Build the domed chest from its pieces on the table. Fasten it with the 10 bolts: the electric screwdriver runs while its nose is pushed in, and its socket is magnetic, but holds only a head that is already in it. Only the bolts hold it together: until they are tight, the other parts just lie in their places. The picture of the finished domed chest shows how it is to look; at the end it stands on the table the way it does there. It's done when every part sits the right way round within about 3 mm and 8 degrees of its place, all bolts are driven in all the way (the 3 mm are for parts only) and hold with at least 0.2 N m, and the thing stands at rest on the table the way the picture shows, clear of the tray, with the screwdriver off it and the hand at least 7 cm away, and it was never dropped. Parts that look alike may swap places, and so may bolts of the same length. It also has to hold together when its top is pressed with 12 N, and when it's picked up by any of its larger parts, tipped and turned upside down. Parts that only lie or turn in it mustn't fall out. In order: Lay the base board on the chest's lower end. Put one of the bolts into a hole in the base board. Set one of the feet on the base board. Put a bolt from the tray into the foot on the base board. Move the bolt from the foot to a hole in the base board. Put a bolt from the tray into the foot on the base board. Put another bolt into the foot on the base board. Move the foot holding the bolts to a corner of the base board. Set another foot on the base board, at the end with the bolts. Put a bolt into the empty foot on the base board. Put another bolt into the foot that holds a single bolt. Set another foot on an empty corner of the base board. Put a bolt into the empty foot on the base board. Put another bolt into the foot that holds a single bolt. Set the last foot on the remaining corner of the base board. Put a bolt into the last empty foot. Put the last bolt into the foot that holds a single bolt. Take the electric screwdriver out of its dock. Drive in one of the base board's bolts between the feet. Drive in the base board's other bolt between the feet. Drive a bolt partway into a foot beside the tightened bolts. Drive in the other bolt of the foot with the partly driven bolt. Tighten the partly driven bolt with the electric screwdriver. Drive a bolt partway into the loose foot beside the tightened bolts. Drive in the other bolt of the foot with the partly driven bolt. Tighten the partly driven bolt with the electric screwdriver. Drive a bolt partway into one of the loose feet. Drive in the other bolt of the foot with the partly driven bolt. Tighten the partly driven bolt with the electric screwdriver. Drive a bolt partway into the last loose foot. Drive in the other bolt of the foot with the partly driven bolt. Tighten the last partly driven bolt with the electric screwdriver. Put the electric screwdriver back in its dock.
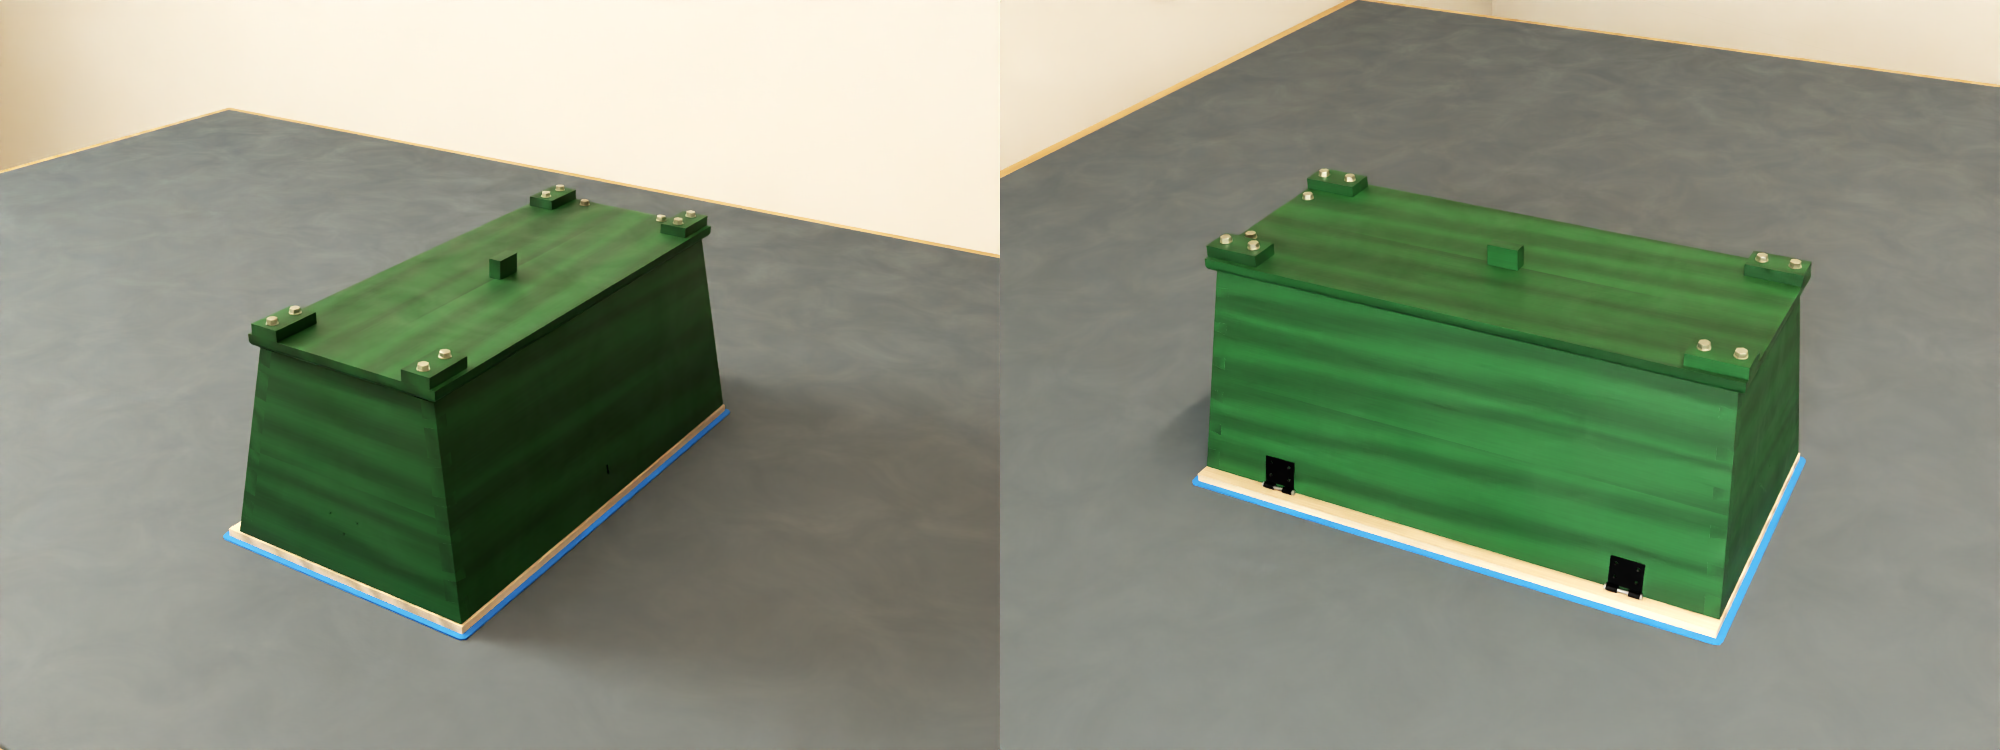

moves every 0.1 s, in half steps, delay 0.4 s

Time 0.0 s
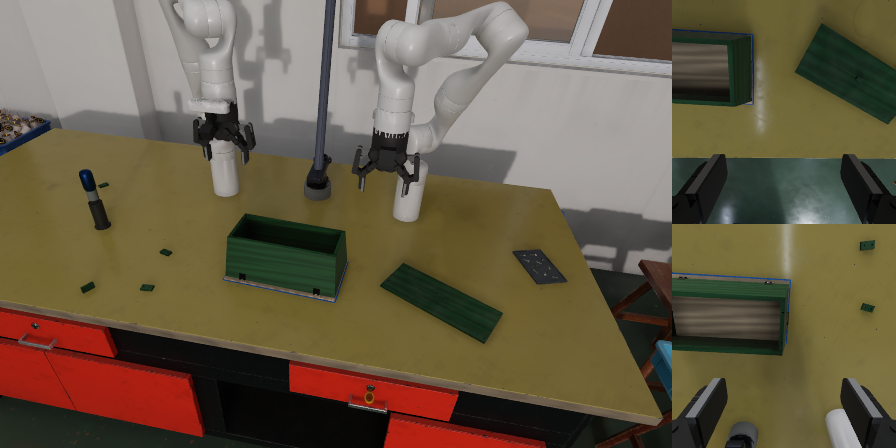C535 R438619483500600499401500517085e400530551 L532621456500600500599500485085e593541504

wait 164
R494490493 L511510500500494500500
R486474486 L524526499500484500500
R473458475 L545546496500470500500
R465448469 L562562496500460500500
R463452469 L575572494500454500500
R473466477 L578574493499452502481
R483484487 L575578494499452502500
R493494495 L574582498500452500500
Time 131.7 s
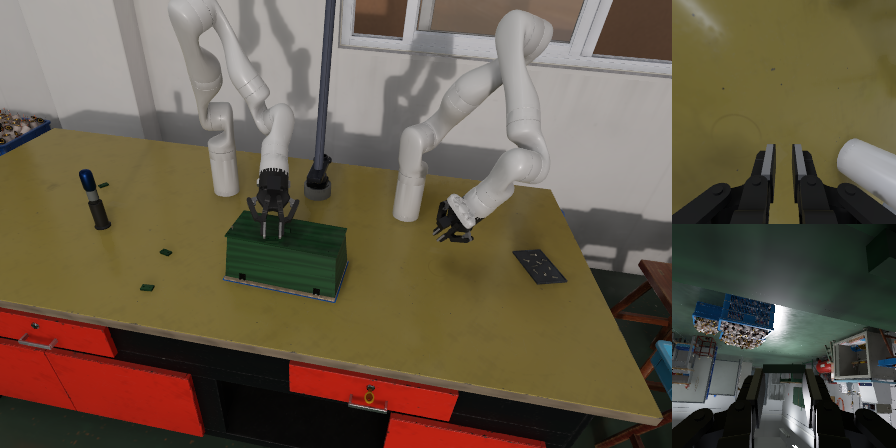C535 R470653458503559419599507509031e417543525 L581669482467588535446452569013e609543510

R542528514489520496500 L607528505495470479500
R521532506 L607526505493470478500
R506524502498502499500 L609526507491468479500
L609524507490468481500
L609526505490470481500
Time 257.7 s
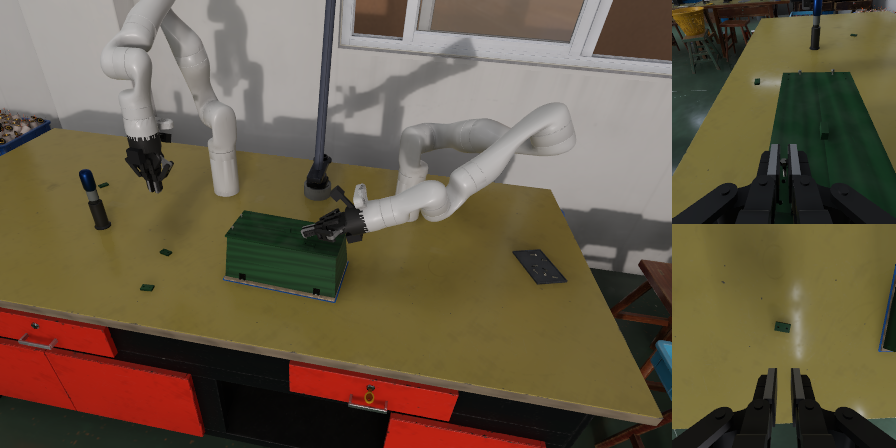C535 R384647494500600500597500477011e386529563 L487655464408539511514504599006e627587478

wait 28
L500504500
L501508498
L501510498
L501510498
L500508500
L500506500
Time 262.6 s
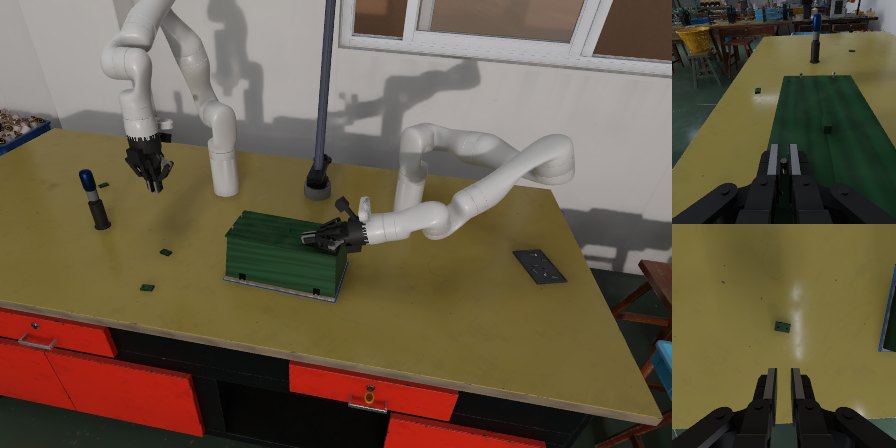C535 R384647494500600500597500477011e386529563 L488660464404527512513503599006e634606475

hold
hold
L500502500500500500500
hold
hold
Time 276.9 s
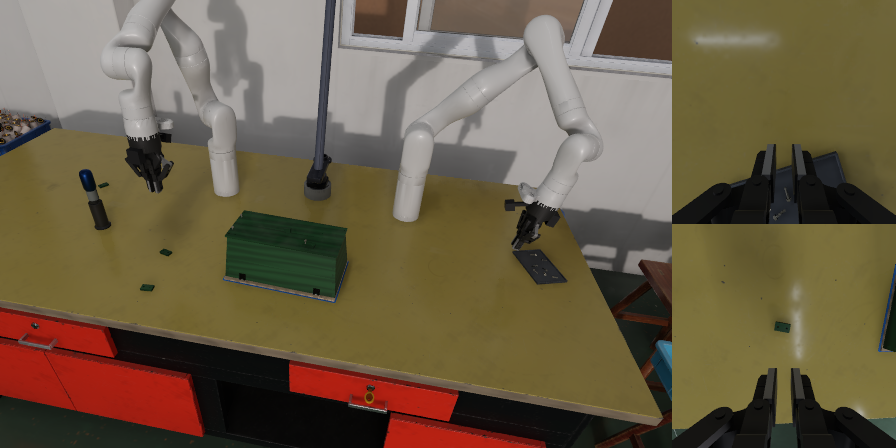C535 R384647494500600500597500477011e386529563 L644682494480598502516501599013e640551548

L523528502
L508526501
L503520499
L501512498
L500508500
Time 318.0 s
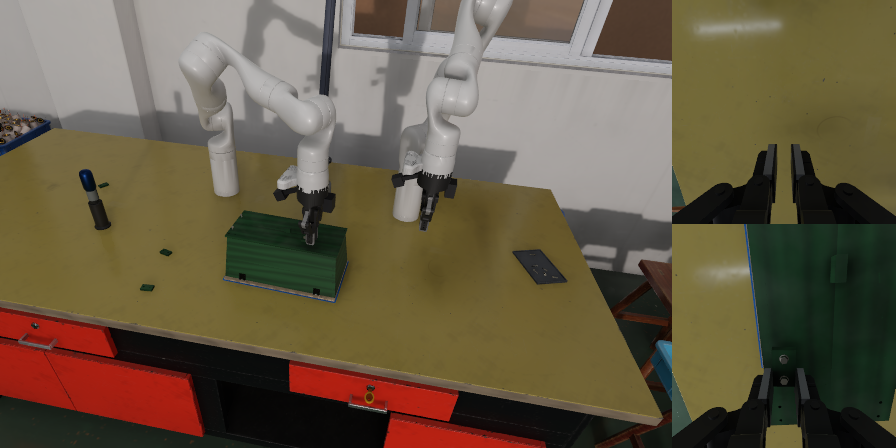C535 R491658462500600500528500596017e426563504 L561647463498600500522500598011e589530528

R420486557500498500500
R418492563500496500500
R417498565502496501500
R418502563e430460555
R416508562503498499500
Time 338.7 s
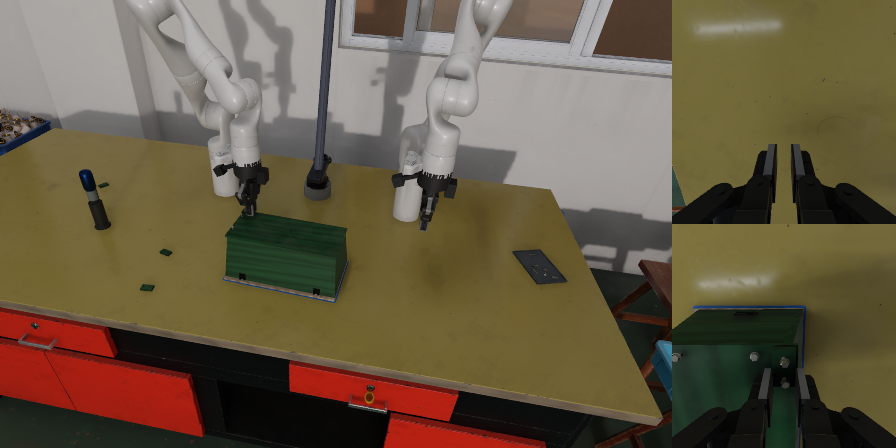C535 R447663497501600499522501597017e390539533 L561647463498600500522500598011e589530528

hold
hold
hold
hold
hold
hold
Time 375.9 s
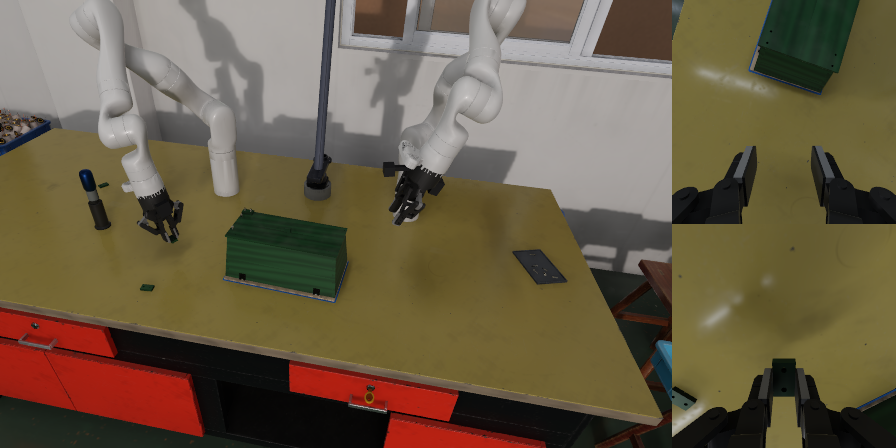C535 R392681487519598504571484568017e350553540 L539639463458591507488486598044e597533524

R576440480534566457500 L409482497551470552500
R577440482538562457500 L407486497555476551500
R574442481539560455500 L404490500555480551500
R577444482541556454500 L406492500556486549500
R579444483545552451500 L409492502553490546500
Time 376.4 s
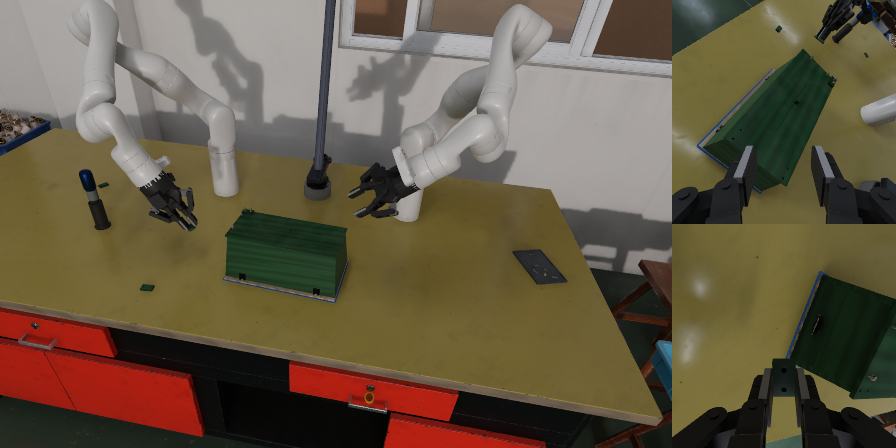C535 R410665481552586503585448510017e346555542 L514633462420558514472443577044e611544510

R584444483546548447500 L422496502540494535500
R583448480549544446500e453558482 L435500507526498521500
R583448478551538445500 L450500509513498511500
R583444478552532443500 L458500510
R582444476553524441500 L474500507
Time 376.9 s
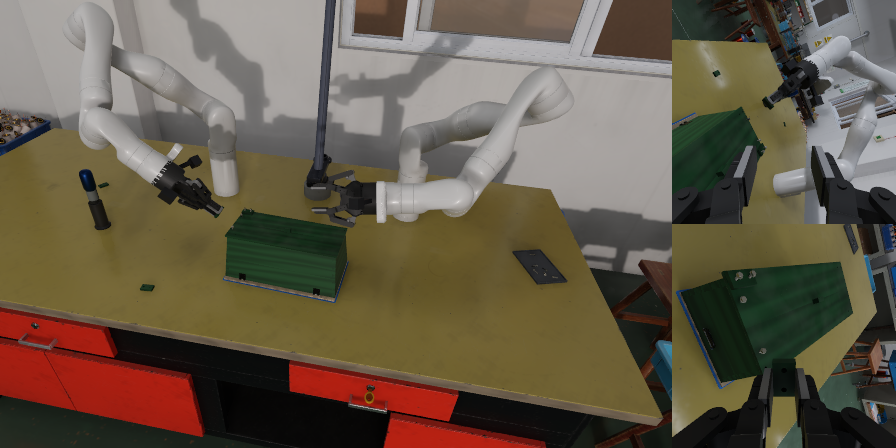C535 R431649477580560495550429450017e342559542 L491630461402511517496407536044e622573483

R580448475550518442500
R571462476541510454500
R560476482527506470500
R551488485513504483500
R544496491505502493500e506538468
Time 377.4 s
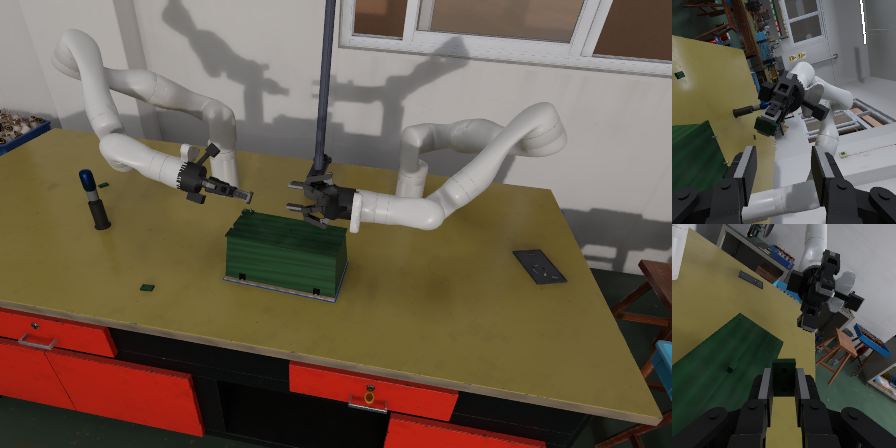C535 R452635471597521486497451413017e333576534 L478629463401499517506403525044e618586473

R529500496 L500500500
hold
hold
R500500500
hold
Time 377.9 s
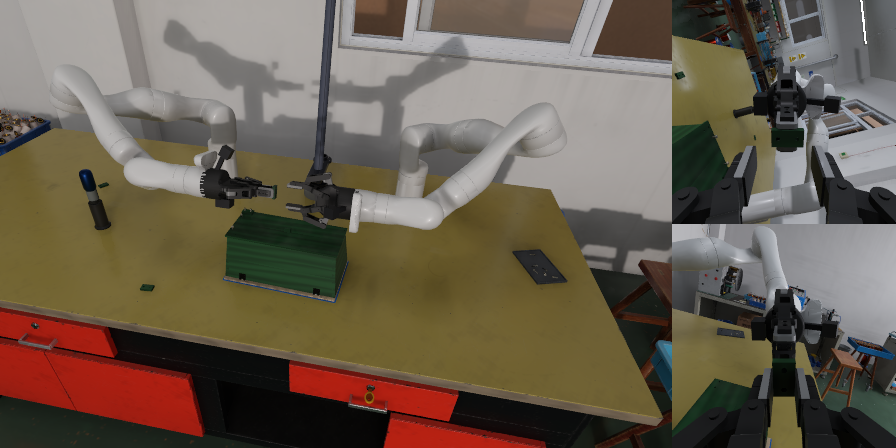C535 R468628466599500483484473405017e332593521 L478629463401499516505403525044e619586473

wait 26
L496498500500502500500
L489496502499508497500
L484496502497510497500
L483496504497510497500
L485498501499506497500
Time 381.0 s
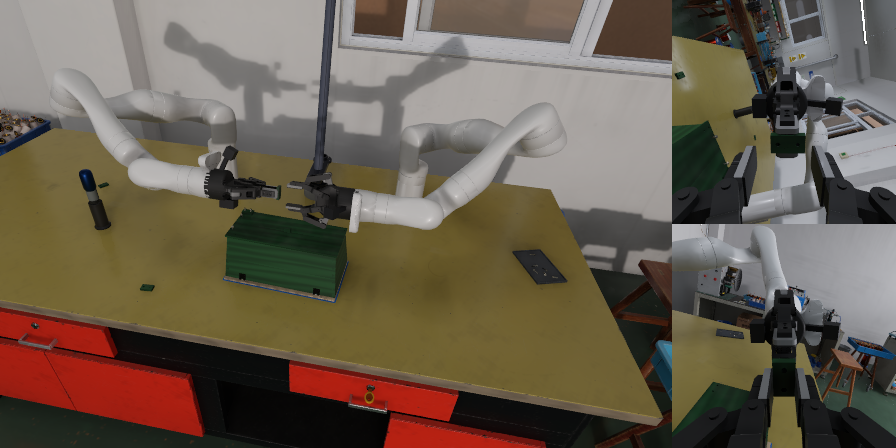C535 R469628466598500483483473405017e332594520 L478629463401499516505403525044e619586473

L486496503
L492498499
L493498502
hold
L497500501
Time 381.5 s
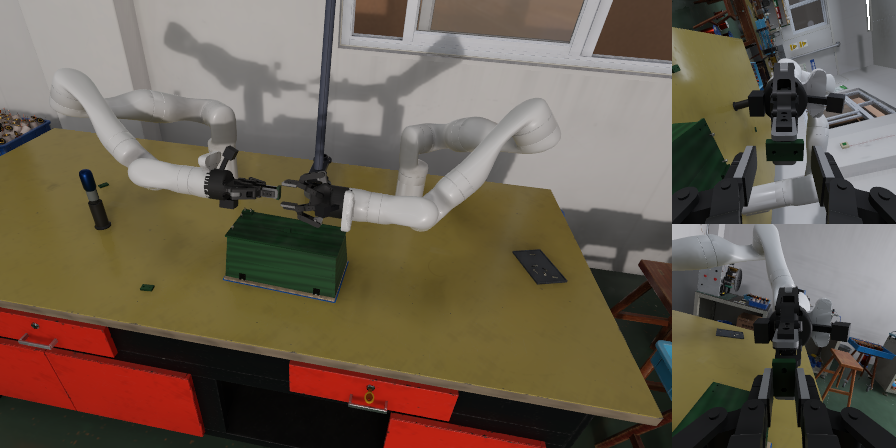C535 R469628466598500483483473405017e332594520 L474629463403501523505404526044e613583472

hold
L500500500500500500460
L500500500500500500460
L500500500500500500460
L500500500500500500469
hold
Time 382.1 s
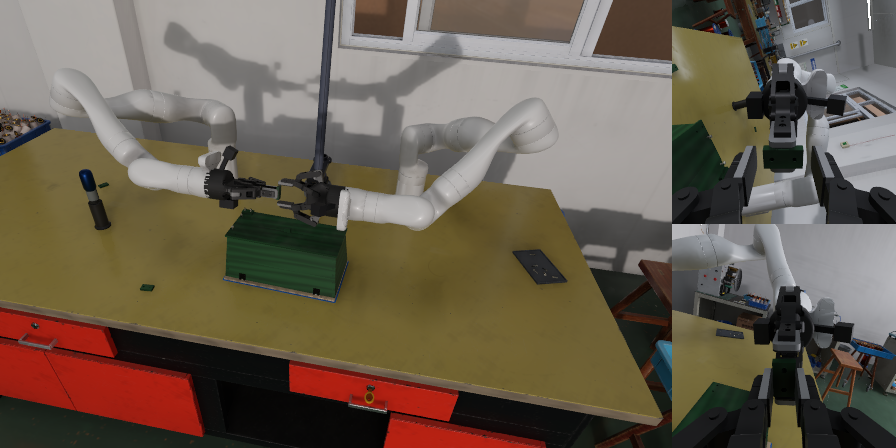C535 R469628466598500483483473405017e332594520 L473628463403501523505403526044e612583471

hold
hold
hold
hold
hold
hold
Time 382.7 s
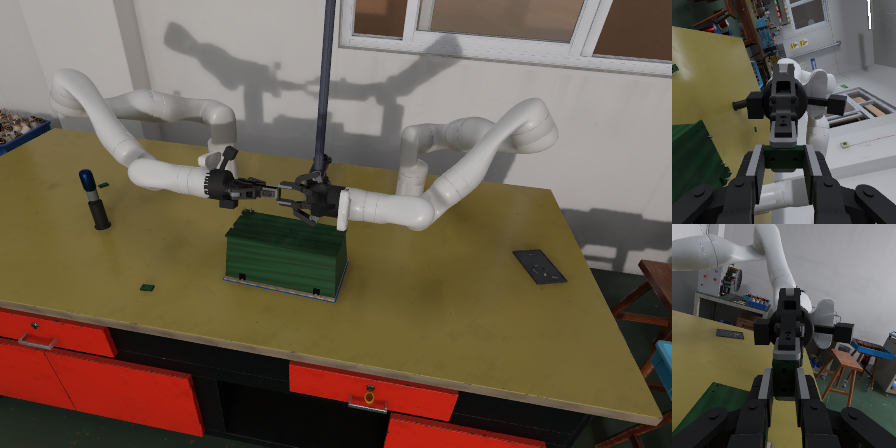C535 R469628466598500483483473405017e332594520 L473628463403501523505403526031e612583471

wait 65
R500500500501500498514
R500500500500500500513
hold
R500500500500500500500
R496500500 L504500500
R479502505 L522500498
R457502511499500502500 L534502496500500494500
R438508523499500508500 L520508497499502476500
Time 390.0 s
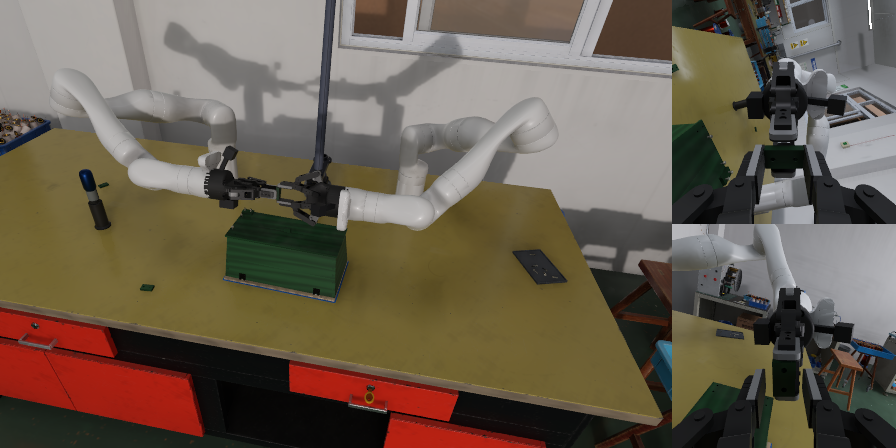C535 R469628466598500483483473405031e332594520 L473628463403501523505403526031e611583471

R426512538496498516500 L494512504497504458500
R414518551494498521500 L476512508496502449500
R411522560493498525500 L469514508496500449500
R411524565492498527500 L467514507497500452500e387400562
R413520565492496527500 L469514508497502456500
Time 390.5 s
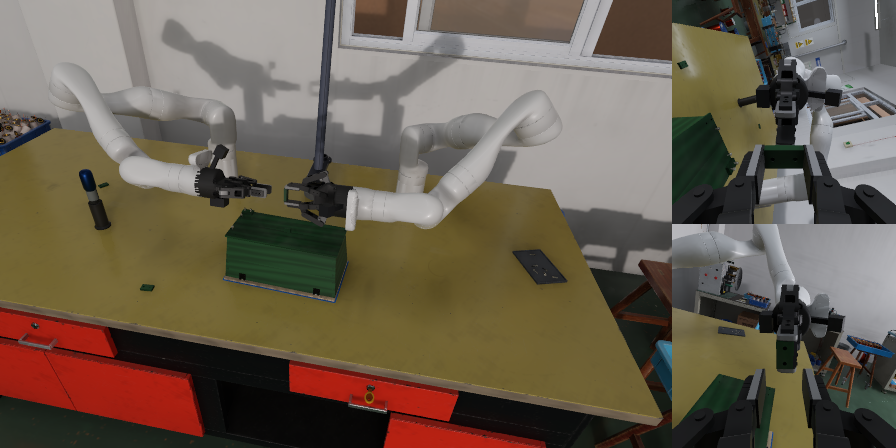C535 R461629469598502482484472405030e329590527 L478629463403508523498403526031e612577475

R413520565494496526500e513432590 L472512506497502458500
R414520563494494526500 L472516506496502460500
R414522561492494527500 L472516506496500460500
R415522560492494527500 L473518505498500461500
R415522560494494526500 L471518504498502461500
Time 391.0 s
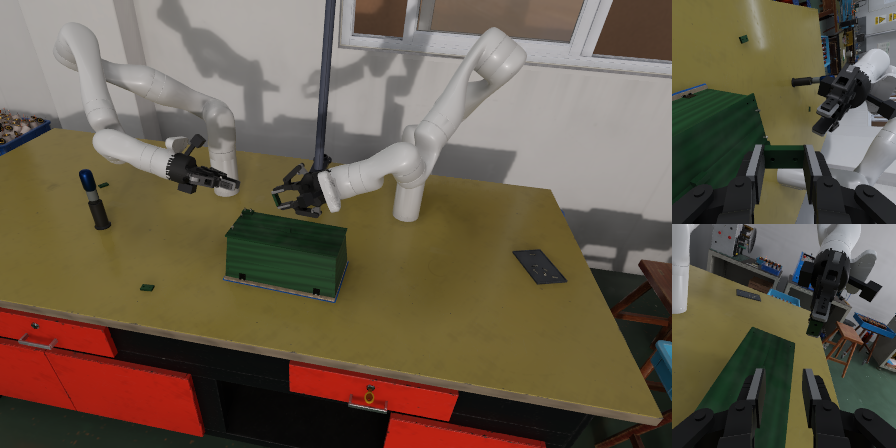C535 R438635484596521482491463407030e328570550 L470633465415547524460413528031e586550489

R415522560494492526500e530460563 L467522507498502461500
R413522561494492526500 L463526507496500460500
R414522561494492526500 L460532508497500458500
R414520561496492526500 L456536509496498455500
R412518563496492526500e535472550 L449540510494496455500
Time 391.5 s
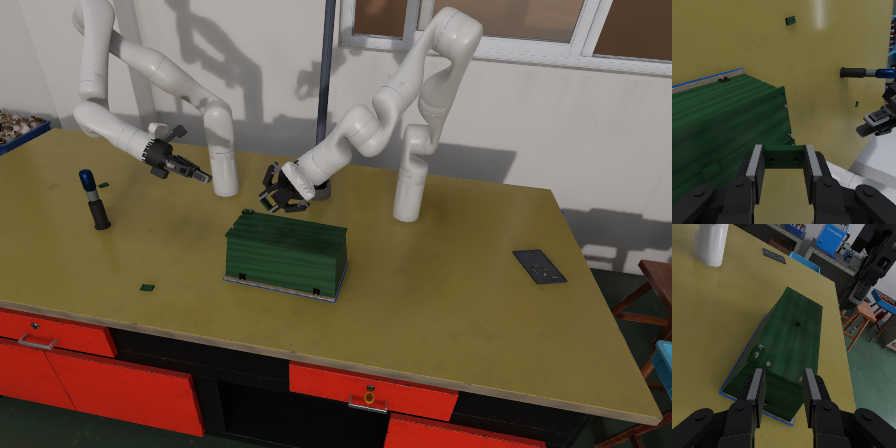C535 R416640500589541483503457410030e334555571 L463638466436573525433432529031e564543497

R409518564496490526500 L442542512491492456500
R409520564496490526500 L442546512489490455500
R410522562496490526500 L441546514486488458500
R407524565496490526500e522488536 L444546517482488463500
R406526567496490526500 L456546515484490470500
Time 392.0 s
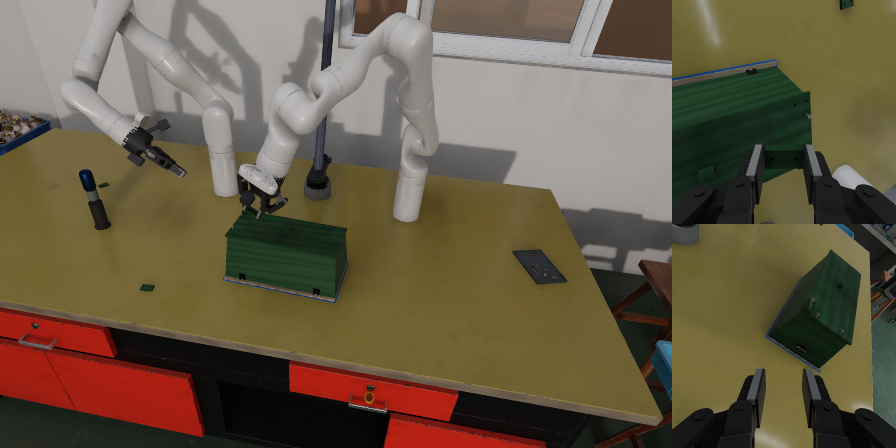C535 R394645516579560486518455413030e343547586 L453646468467592521413462530031e537547499

R407524565497490529500 L476544508491494484500
R411524565498488527500e520492527 L493536502
R410528562498488527500 L501520498500498500500
R410536562499488525500 L499506502500500500500
R409538559499488525500
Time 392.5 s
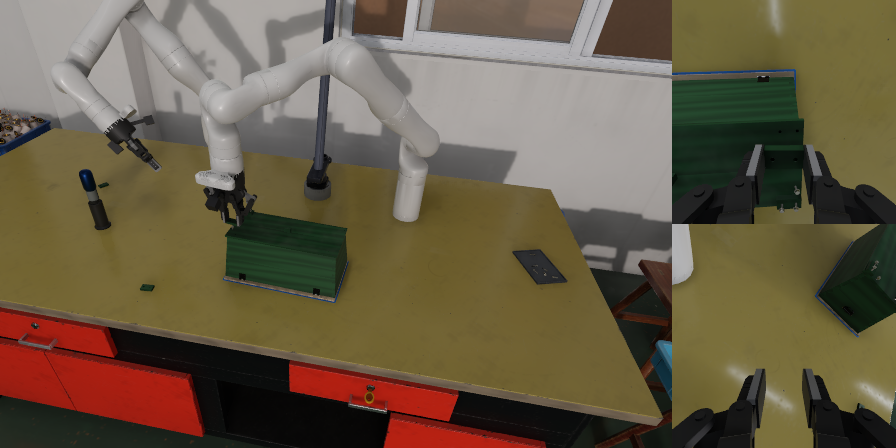C535 R370651532564576488535458416030e349543597 L439656471498600508403496522031e507563505

R409542559501490526500e495508524
R413546559501490526500
R414548557501488526500
R412548556501488526500
R411546558501488526500
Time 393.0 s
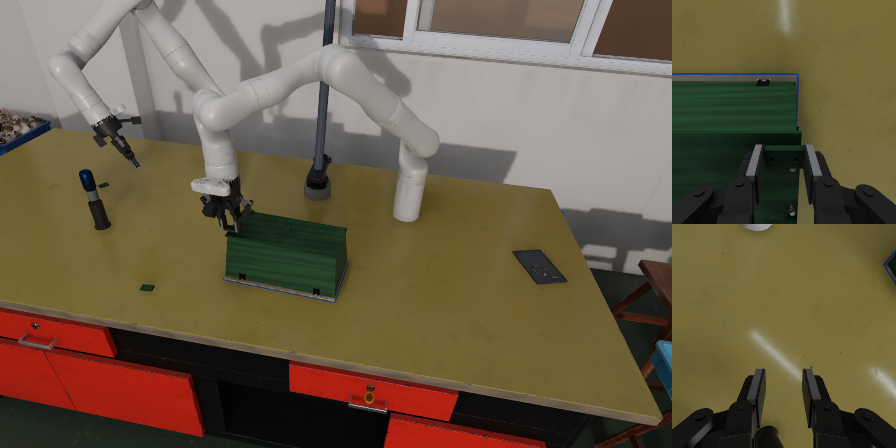C535 R346659549546588492552466422030e352542603 L438661471501600507402499521031e504565506

R412546563501488526500e489516528
R412546563501488526500
R414548563503488525500
R415546560503488525500
R418544557503490525500
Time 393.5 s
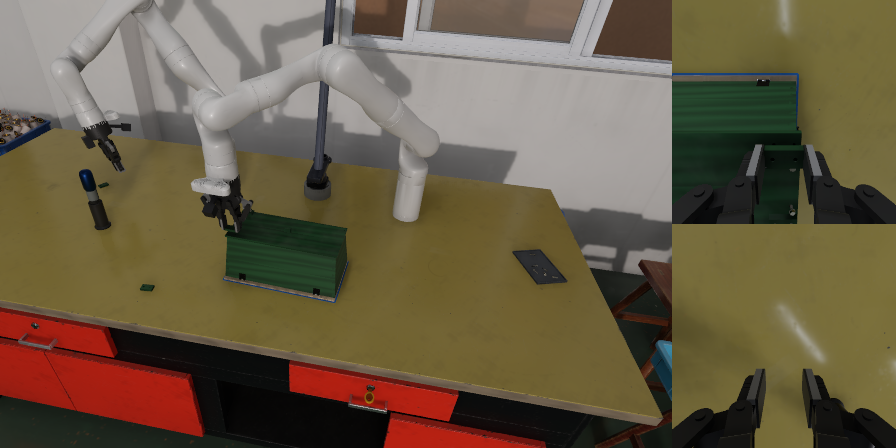C535 R321672566525597496567480428030e348547611 L438661471501600507402499521031e504565506

R432540545503492520500e486520520
R458536525501494513500
R481526510
R493514502
hold
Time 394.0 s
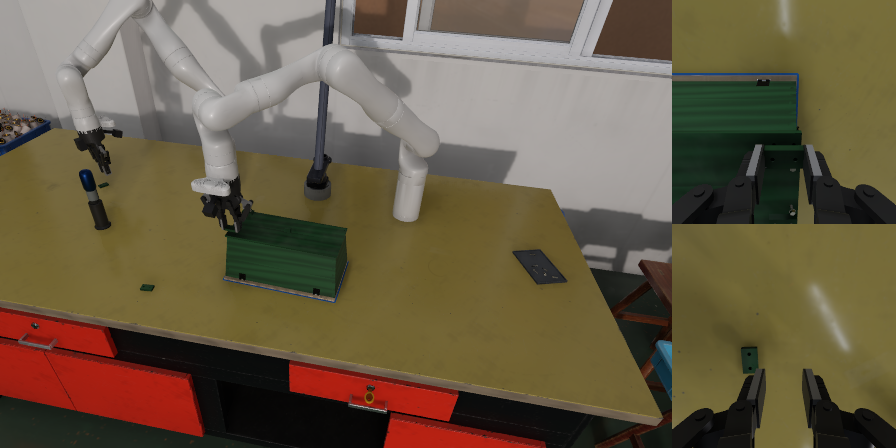C535 R302683581507600500575495434030e345551615 L438661471501600507402499521031e504565506

hold
hold
hold
hold
hold
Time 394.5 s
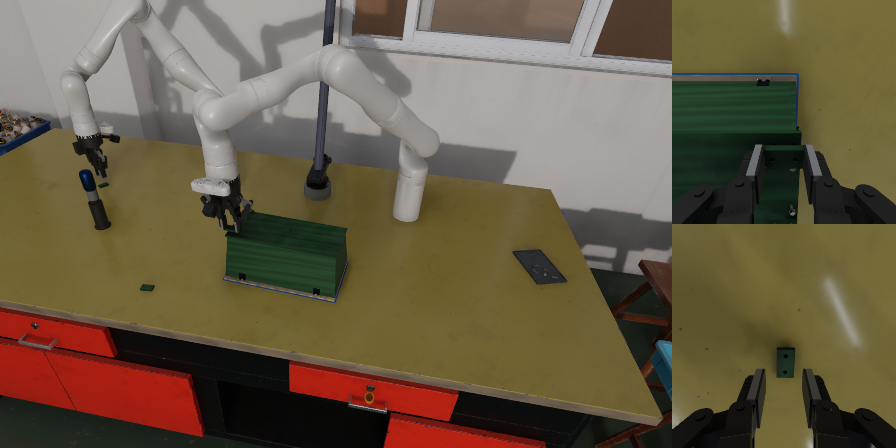C535 R296689584501600500577499436030e342555617 L438661471501600507402499521031e504565506

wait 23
L500502500
L500508500
L500512500503500499500
L500512500
L500508500
L500506500
L500508500
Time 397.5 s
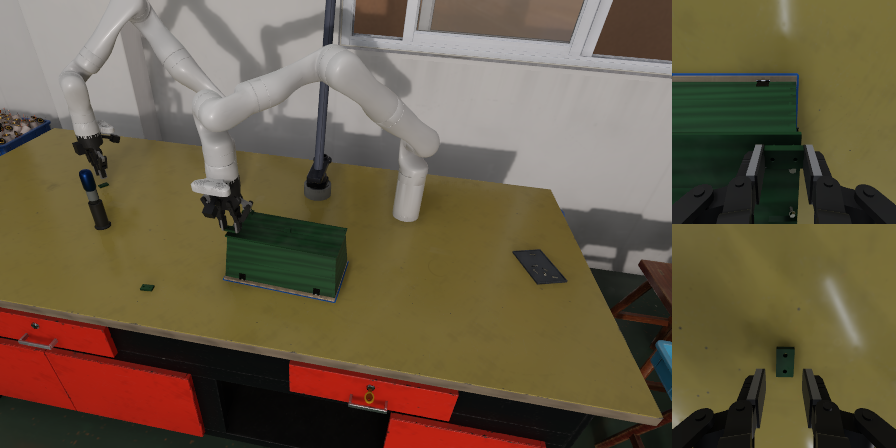C535 R296689584501600500577500436030e342554617 L438662471501600507402499521031e503566505

L501506498
L500504500
L500502500
hold
hold
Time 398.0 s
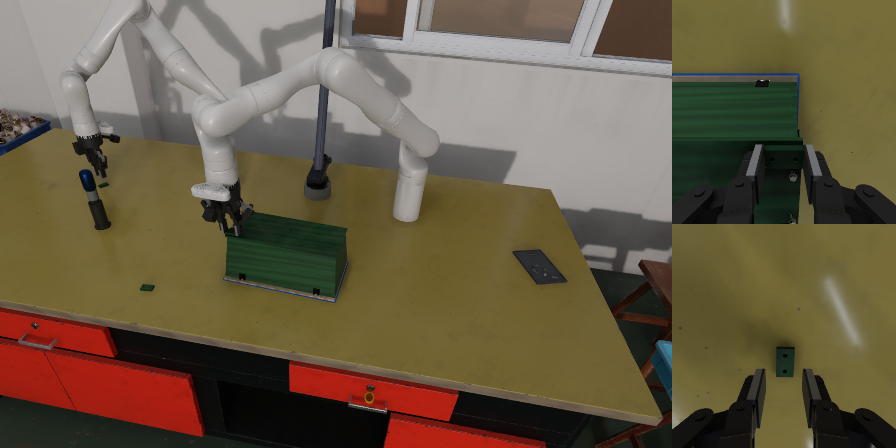C535 R296689584501600500577500436030e342554617 L438664471501600508402499521031e503567505

hold
hold
hold
hold
hold
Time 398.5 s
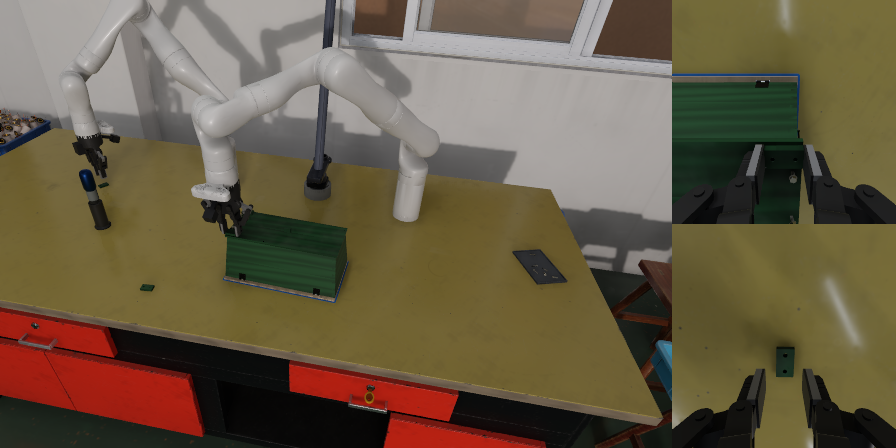C535 R296689584501600500577500436030e342554617 L438664471501600508402499521031e503567505

hold
hold
hold
hold
hold
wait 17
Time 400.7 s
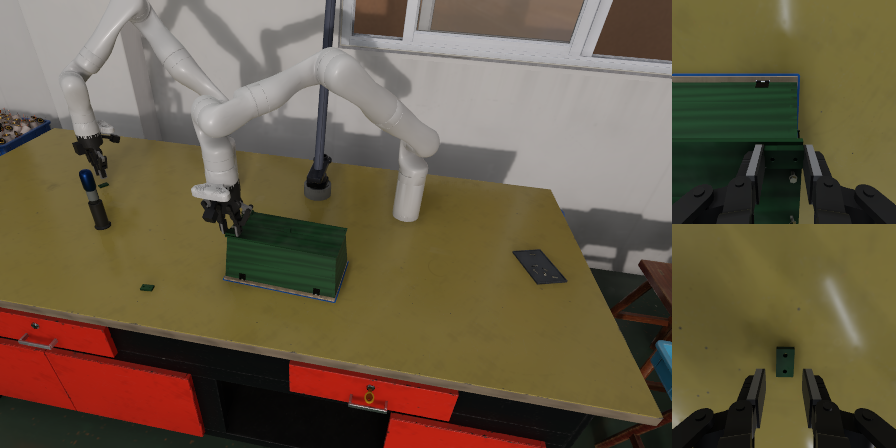C535 R296689584501600500577500436030e342554617 L438664471501600508402499521031e503567505

hold
hold
hold
hold
hold
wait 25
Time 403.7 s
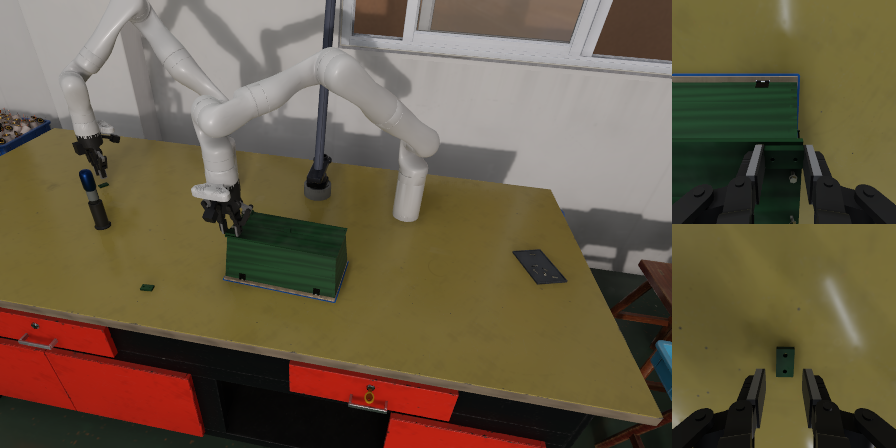C535 R296689584501600500577500436030e342554617 L438664471501600508402499521031e503567505

hold
hold
hold
hold
hold
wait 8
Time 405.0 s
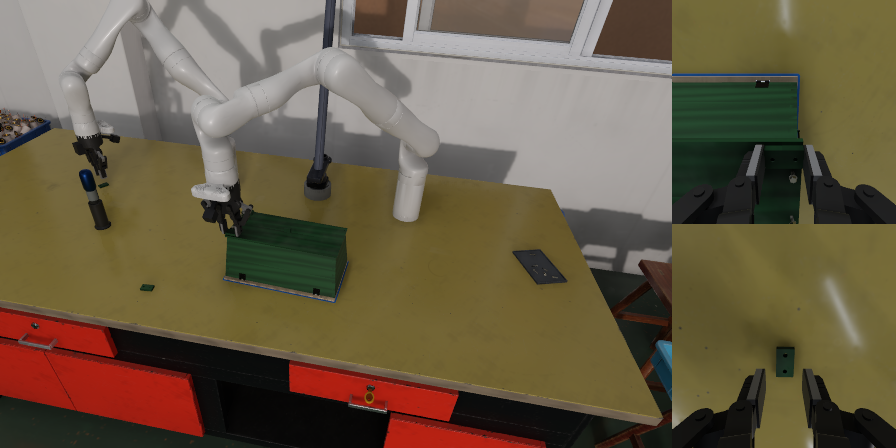C535 R296689584501600500577500436030e342554617 L438664471501600508402499521031e503567505

hold
hold
hold
hold
hold
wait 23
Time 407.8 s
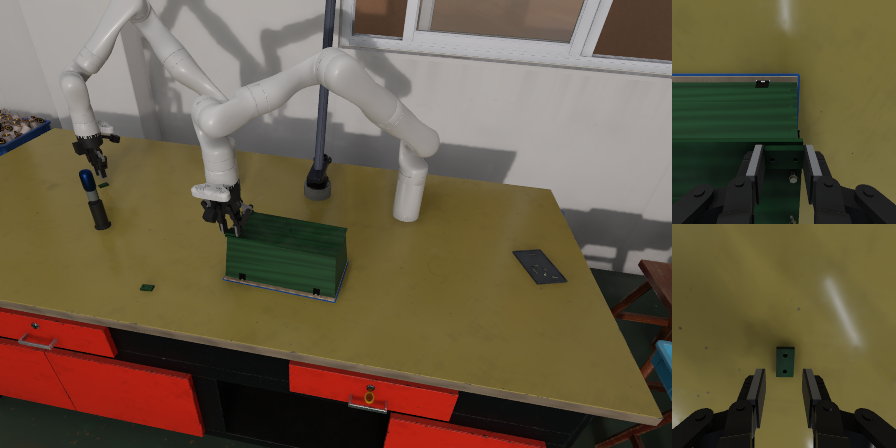C535 R296689584501600500577500436030e342554617 L438664471501600508402499521031e503567505

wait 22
L500500500499500502515
L500498500499500502508
L500498500500500500500
hold
hold
L502490501
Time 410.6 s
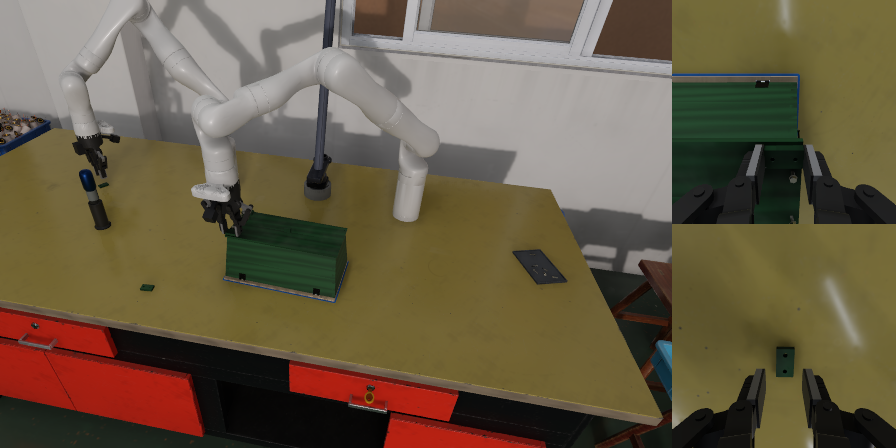C535 R296689584501600500577500436030e342554617 L438664471501600507402499521031e503566505

L506474502
L526462504500494500500
L559466508498488499500
L590478511498484499500
L605484517500480500474
